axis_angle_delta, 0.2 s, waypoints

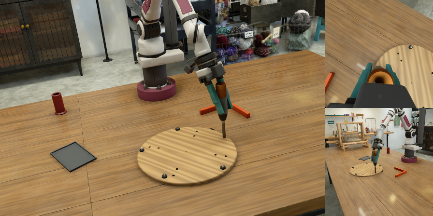R 481 110 125, 37 20 -91, 46 -89 -1, 32. Camera 1395 -280 634, -88 19 -45, 25 96 -10

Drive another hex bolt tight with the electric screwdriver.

position: -0.3 0.0 -0.2; rotation: -0.65 0.73 0.20 1.6; gripper: 0.0
